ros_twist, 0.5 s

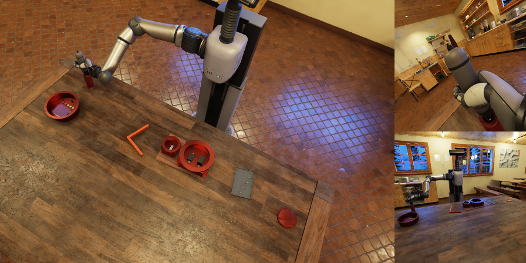R 370 -684 165, 49 -84 -22, -87 -50 -2, 0, tips 14 41 101, 18 47 105, 4 46 104, -11 46 104. Base. Camera 977 258 1168, -50 -17 -85, -47 88 10

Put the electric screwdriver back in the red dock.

twist: {linear: {x: 0.001, y: -0.001, z: -0.018}, angular: {x: 0.00, y: 0.00, z: 0.00}}
gripper: {position: 0.000}
thumb: {thumb_x: 0.000, thumb_y: 0.000, thumb_z: 0.000}
index: {index_x: 0.000, index_y: 0.000, index_z: 0.000}
middle: {middle_x: 0.000, middle_y: 0.000, middle_z: 0.000}
ring: {ring_x: 0.000, ring_y: 0.000, ring_z: 0.000}
cmd_vel: {linear: {x: 0.000, y: 0.000}, angular: {z: 0.000}}
